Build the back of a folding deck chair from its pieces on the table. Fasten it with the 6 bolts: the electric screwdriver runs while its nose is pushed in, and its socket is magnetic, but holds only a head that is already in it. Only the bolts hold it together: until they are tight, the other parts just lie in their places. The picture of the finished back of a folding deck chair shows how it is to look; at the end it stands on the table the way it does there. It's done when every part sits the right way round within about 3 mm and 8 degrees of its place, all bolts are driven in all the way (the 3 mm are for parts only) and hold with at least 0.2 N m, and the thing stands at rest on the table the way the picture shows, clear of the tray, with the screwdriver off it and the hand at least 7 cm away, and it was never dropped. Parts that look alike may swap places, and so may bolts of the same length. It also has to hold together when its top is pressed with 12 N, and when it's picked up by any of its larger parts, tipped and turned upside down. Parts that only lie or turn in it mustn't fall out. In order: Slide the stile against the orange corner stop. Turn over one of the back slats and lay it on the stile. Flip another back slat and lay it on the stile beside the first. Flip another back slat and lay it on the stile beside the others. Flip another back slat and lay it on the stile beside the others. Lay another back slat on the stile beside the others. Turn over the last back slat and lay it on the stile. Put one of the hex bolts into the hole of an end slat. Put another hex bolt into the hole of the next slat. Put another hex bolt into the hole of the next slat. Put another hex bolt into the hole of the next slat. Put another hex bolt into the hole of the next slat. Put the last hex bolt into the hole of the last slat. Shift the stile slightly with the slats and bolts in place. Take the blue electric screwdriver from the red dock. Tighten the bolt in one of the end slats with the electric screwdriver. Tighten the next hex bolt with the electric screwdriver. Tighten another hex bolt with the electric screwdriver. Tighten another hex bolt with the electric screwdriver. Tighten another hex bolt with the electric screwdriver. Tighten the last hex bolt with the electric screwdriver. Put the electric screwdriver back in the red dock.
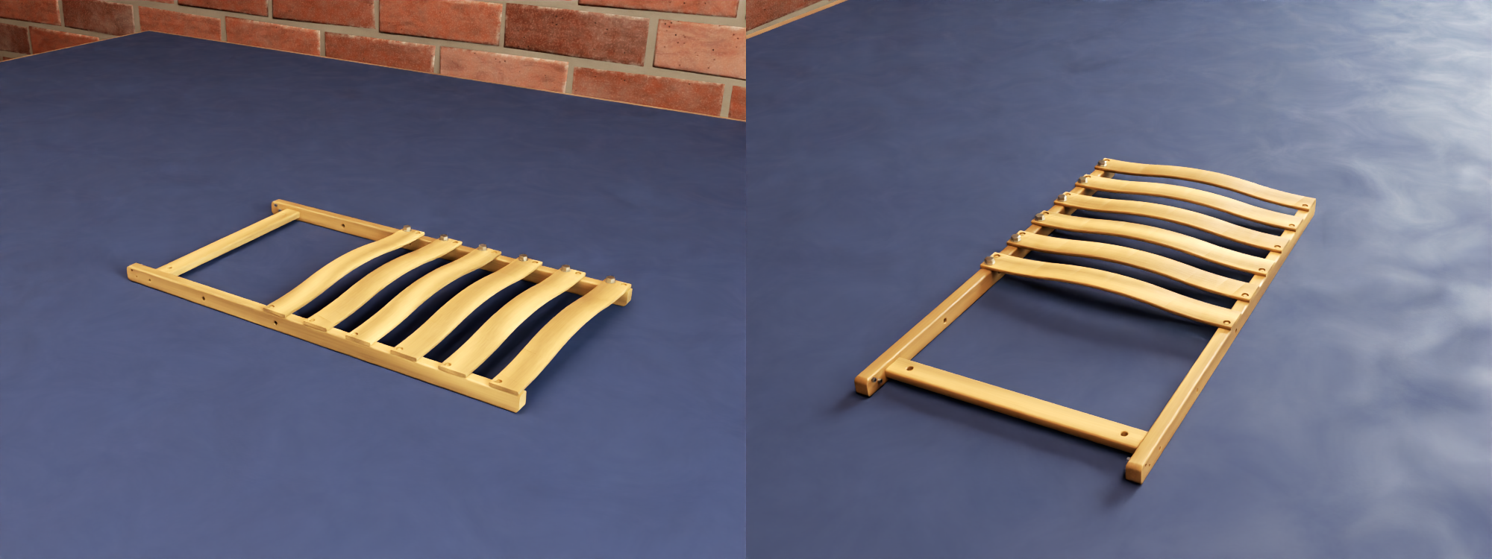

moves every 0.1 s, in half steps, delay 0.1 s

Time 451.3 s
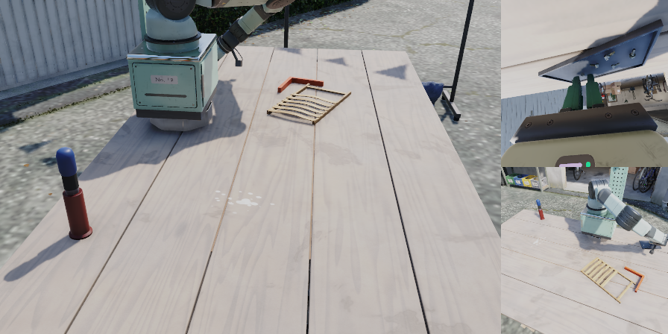C529 R448655728428568512484500401013e520569661

R501504501
R500504500
R499504499
hold
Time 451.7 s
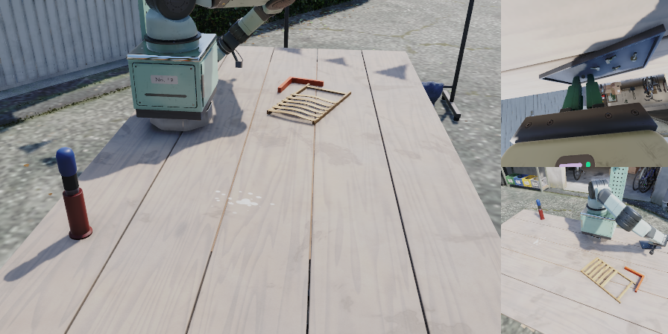C529 R448656728428568512484500401013e520570661

R500500500
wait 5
R501500499500500500497
hold
R500500500500500500497
R500500500500500500497
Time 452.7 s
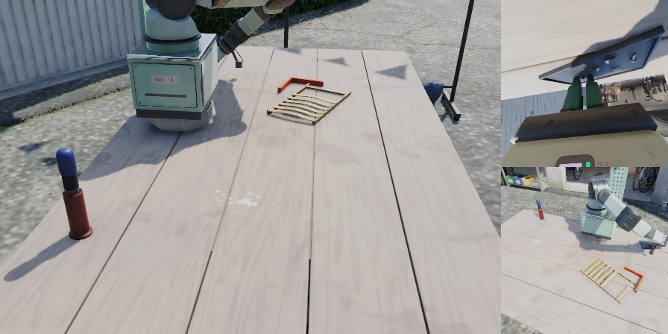C529 R448656728428568512484500401010e520570661

hold
R500500500
hold
R500500500500500500497
hold
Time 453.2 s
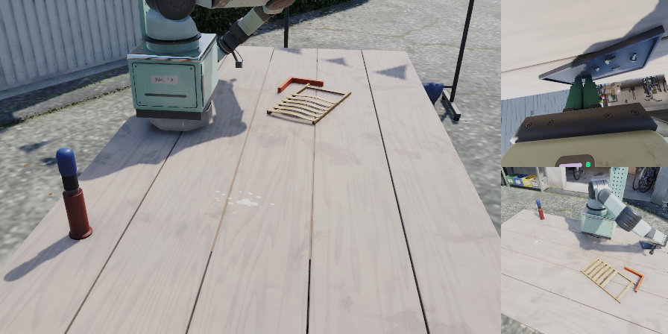C529 R448656728428568512484500401007e520570661

hold
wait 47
R500490500496504501500
R501474499493510501500
R513464487483522503500
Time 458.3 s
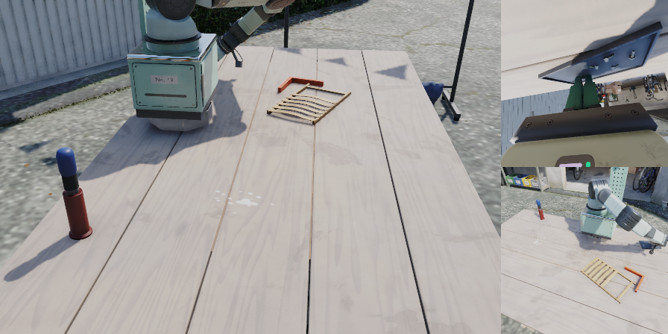C529 R448655728428568512482498402006e520569660

R523464472473534504500
R535470456467542504500
R544472445466544506500
R555480433463546509500
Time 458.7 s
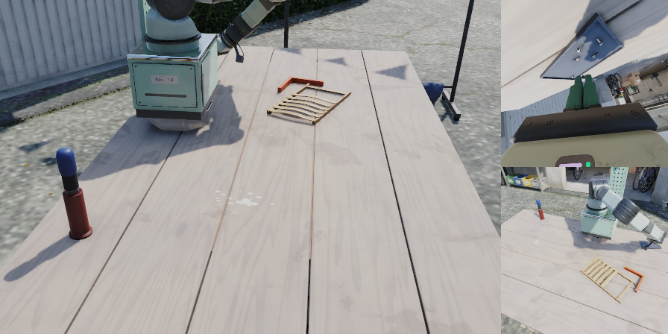C529 R454648721430569517458479412006e523559655

R558488430465544510500
R563490428465546510500
R566490428465544510500
R566490425465544510500
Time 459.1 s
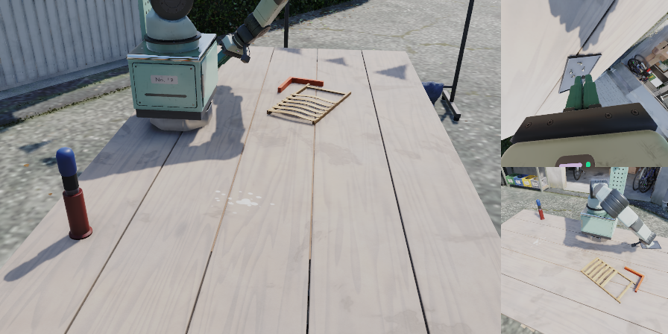C529 R466645707432570523435457438006e528549641

R568492421465544510500
R569492419465544510500
R570492421463544511500
R572492416463544511500
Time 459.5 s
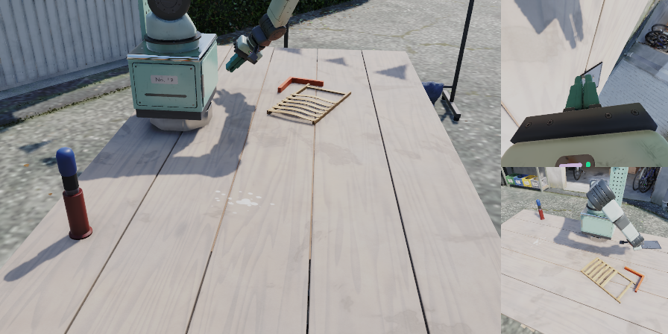C529 R481643690435571526424440475006e531540625

R568494415466544511500
R568498415466544511500
R570500415463546511500
R570500421466544511500
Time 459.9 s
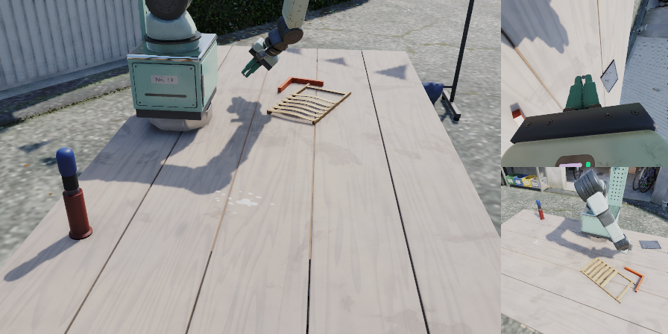C529 R495642673438573529428432516006e529532611

R575498422466544511500
R572498422466544511500
R569498419465546513500
R568500418466546511500
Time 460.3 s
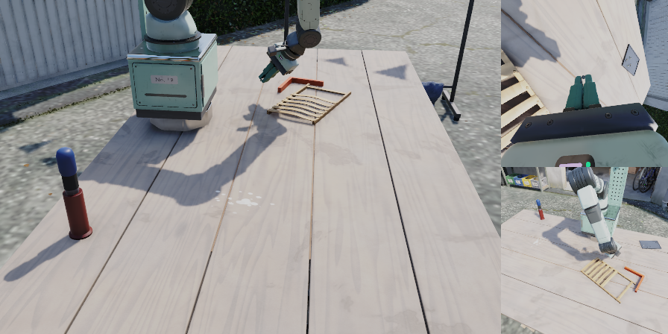C529 R511642656442575530446436555006e527526604

R569500419466544511500
R572502416466546511500
R573504418468546510500
R572508419466544509500
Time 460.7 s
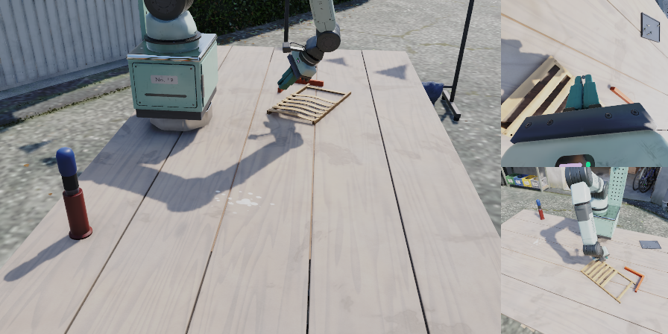C529 R526642639446578531474450583006e525524600

R569510419465546510500
R563512422468548510500
R559514426469548509500
R559516429468546507500
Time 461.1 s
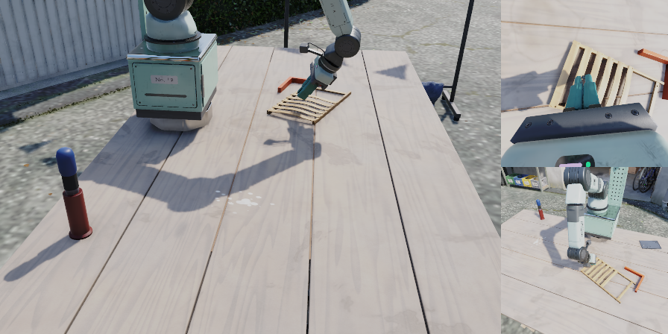C529 R540644622450582530509471595006e526526599

R556520435469546506500
R548524446472544506500
R537528457475540506500
R521530476480528503500
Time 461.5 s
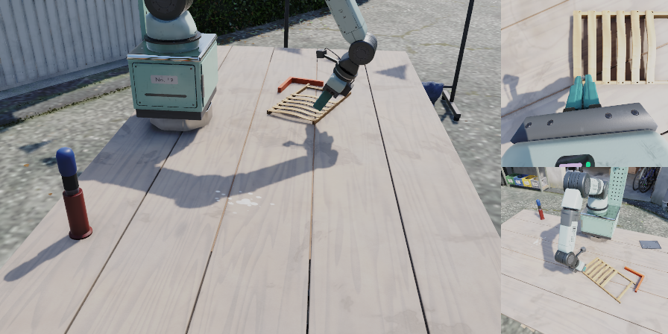C529 R551648609455585527541493591006e528532598

R508530489489518500500
R503522497494508500500
hold
R500502500499500499500
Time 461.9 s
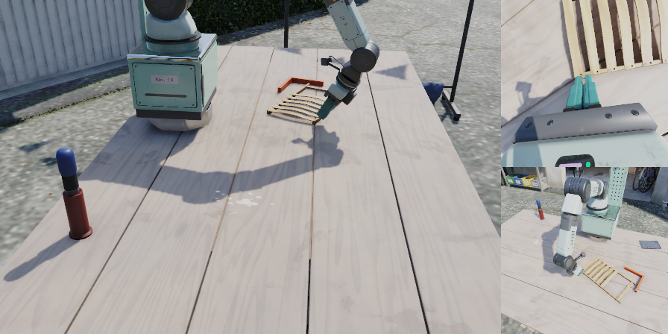C529 R553653607457587525551500586006e530536599

hold
hold
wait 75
R497500500
R492502500
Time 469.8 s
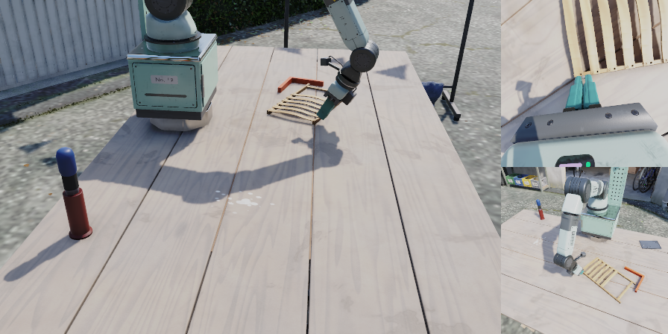C529 R553653607458587525551500586006e530536600

R489502500
R489502500
R493504499
R496506499
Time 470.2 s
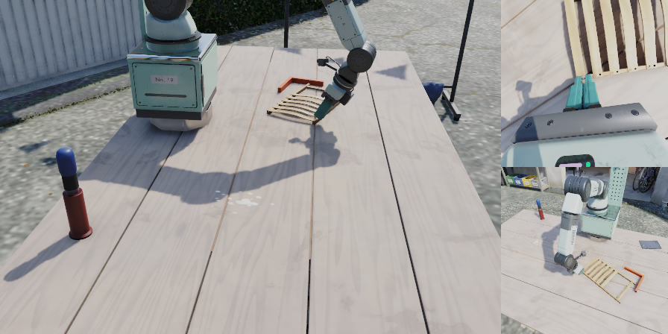C529 R551654607458587525551500586006e530535599

R499506499
R501506499
R501504499
R499504499
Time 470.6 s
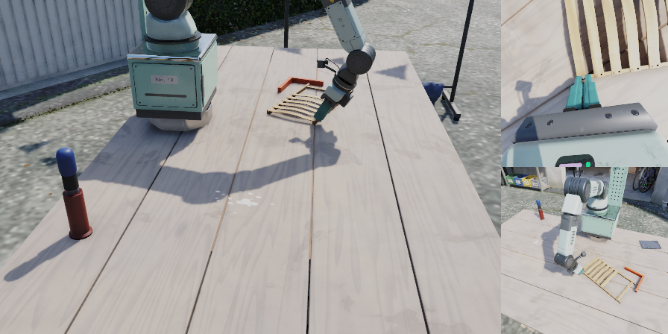C529 R551655606458587525551500586006e530536599

R500504500
R500504500
R500500500
hold
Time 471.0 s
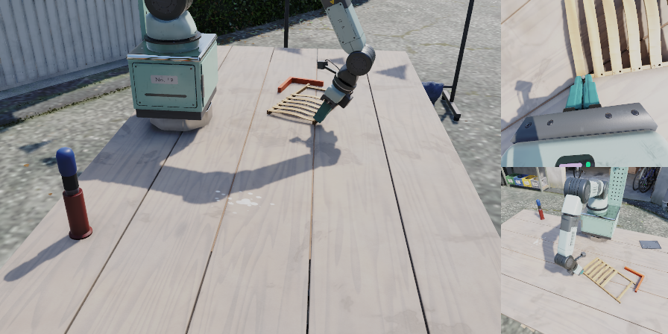C529 R550656606458587525551500586006e530537599

hold
hold
hold
hold
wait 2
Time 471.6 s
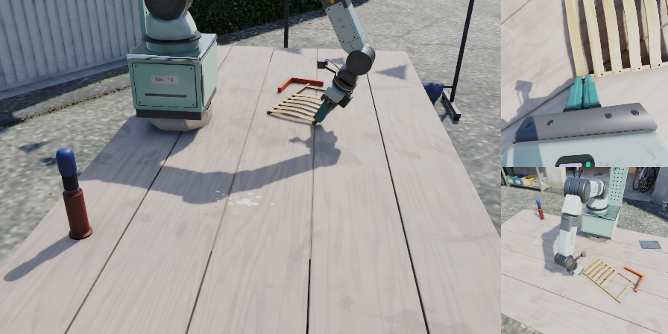C529 R550655606458587525551500586006e530537599

hold
hold
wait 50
R501500501
R501502501
